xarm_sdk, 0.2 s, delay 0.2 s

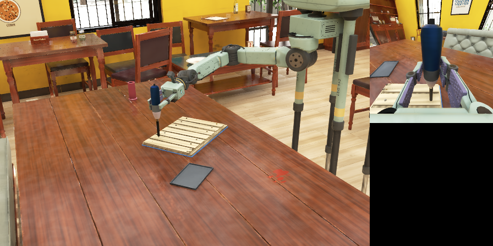R 930 -13 159, 81 55 -19, 56 -83 1, 37. Base. Camera 1398 1373 690, -36 -85 -39, -91 41 -5
arm.set_servo_cartesian([929.7, -12.9, 159.1, 177.6, -79.2, 36.6])
arm.set_gripper_position(260)
base.move(0.0, 0.0, 0.0)

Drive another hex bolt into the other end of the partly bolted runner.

arm.set_servo_cartesian([929.6, -12.9, 153.6, 177.6, -79.2, 36.5])
arm.set_gripper_position(140)
